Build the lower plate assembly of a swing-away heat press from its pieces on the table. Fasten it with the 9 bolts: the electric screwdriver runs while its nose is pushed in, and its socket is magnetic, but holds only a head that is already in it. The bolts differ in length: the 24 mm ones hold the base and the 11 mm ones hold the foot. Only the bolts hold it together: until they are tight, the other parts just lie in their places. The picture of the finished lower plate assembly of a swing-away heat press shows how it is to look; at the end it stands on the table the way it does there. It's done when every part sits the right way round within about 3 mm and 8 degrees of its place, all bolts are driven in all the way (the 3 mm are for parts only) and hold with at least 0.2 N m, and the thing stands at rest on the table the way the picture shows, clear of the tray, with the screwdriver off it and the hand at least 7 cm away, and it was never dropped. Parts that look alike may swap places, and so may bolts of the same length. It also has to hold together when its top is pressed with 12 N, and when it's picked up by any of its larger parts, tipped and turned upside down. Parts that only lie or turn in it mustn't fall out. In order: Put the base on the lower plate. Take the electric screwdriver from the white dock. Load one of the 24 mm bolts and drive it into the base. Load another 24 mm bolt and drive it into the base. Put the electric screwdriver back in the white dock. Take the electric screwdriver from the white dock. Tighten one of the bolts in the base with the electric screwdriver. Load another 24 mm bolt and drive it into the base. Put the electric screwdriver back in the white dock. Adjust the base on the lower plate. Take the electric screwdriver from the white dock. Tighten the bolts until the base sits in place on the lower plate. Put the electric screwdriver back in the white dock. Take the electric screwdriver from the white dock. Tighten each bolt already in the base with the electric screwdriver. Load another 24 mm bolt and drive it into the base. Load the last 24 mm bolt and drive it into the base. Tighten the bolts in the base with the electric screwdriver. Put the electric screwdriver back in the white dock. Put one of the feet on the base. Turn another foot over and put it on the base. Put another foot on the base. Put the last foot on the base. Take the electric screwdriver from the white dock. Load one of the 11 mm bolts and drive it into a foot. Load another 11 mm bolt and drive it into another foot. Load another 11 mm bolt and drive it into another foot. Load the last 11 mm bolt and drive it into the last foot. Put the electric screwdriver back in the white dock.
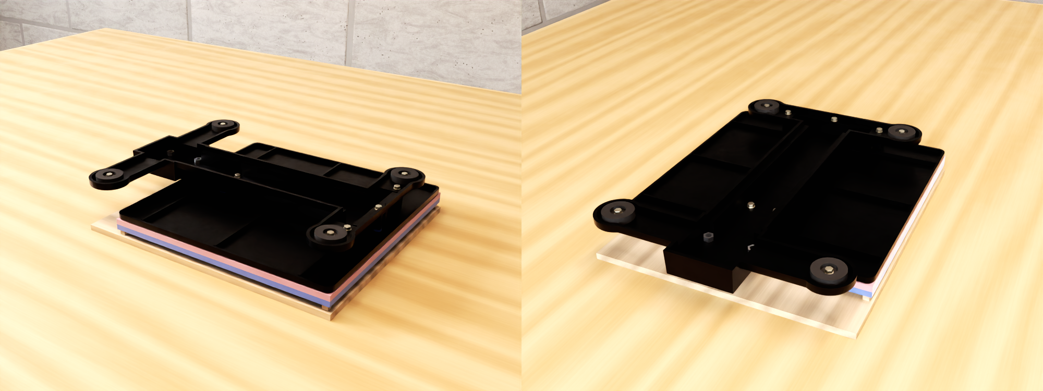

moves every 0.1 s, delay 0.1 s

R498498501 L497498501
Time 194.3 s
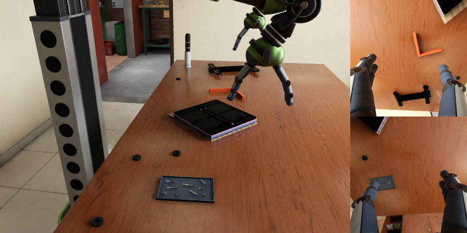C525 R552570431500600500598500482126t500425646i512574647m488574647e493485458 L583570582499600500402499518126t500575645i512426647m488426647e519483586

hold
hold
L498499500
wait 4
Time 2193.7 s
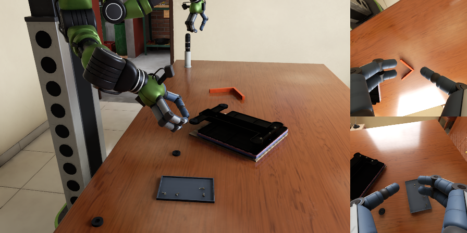C525 R503580415574565482477499403034t500474630i512525631m488525631e422530485 L524556621502600502560497580044t500531629i512470630m488470630e435530587

L506480573500475499500t500501500m500499500
L506480573500476500500
L507480573500477500500i500499500m500499500
L506481572499478501500
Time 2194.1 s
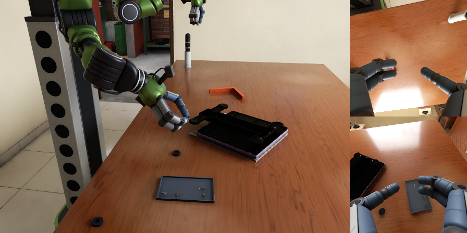C525 R503580415574565482477499403034t500474630i512525631m488525631e422530485 L526551641502600502539497592045t500532629i512470630m488470630e446530590

L505482567499481501500
L503484560499484502500
L502487548499487502500t500501500
L501490535499491501500
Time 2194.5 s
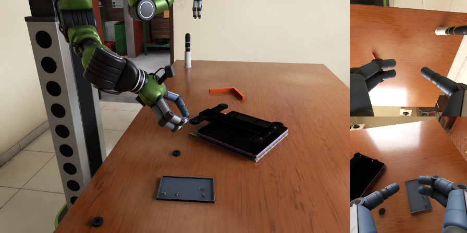C525 R504580415574565482477499403034t500474630i512525631m488525631e422530485 L528545662501600501519499598046t500532629i512469630m488469630e460528600

L500493522500494501500
L500495512
hold
hold
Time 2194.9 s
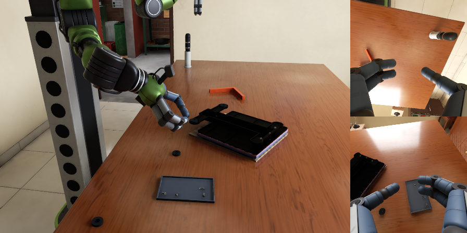C525 R503580415574565482477499403034t500474630i512525631m488525631e422530485 L528543671499600500511500599046t500533629i512469630m488469630e466526606

hold
hold
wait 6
B502506506
B507519519
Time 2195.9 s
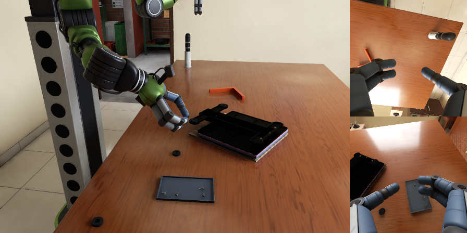C525 R504580415574565482477499403034t500474630i512525631m488525631e423530486 L528543671499600500510500599046t500533629i512469630m488469630e466526607

B513534534
B517544544
B518547547
B516542543
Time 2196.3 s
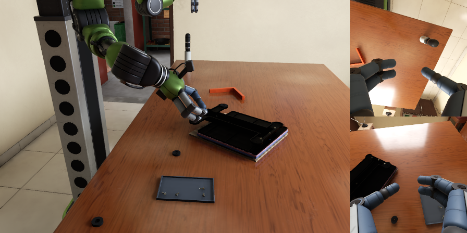C525 R524580438575565490487500401034t500474630i512525631m488525631e438530502 L522542695499600500500500600047t500533629i512469630m488469630e467526628

B511530531
B505514514
L493492489501500499500
hold
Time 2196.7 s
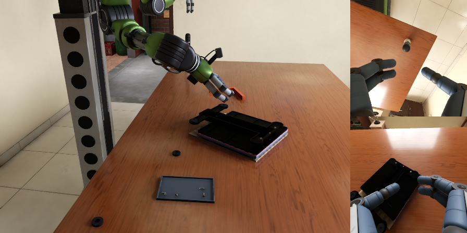C525 R537579458576565495495498400034t500474630i512525631m488525631e445530511 L517544715499600499492501600047t500533629i512469630m488469630e466526638

hold
hold
hold
hold
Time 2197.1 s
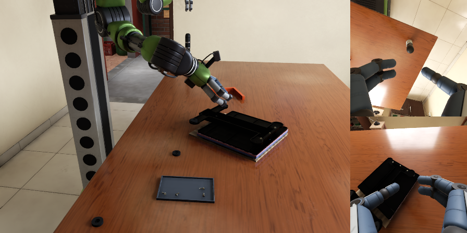C525 R536580455576565496494500400034t500474630i512525631m488525631e444530510 L516542711500600500493500600047t500533629i512469630m488469630e466526638

hold
hold
hold
hold
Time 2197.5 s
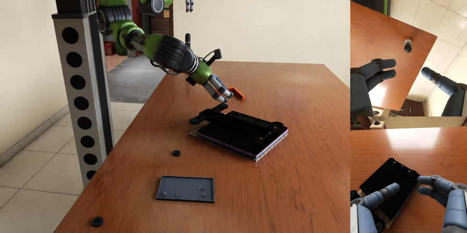C525 R536580456576565495494499400034t500474630i512525631m488525631e445530511 L516543713500600500493500600047t500533629i512469630m488469630e466526638

hold
hold
hold
hold
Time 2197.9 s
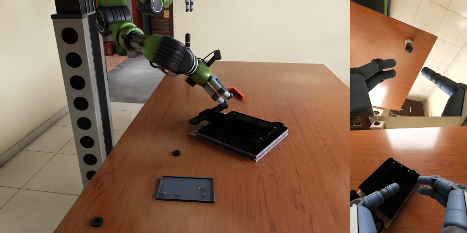C525 R537580456576565495494499400034t500474630i512525631m488525631e445530511 L516543712499600500493500600047t500533629i512469630m488469630e467526638

hold
hold
hold
hold
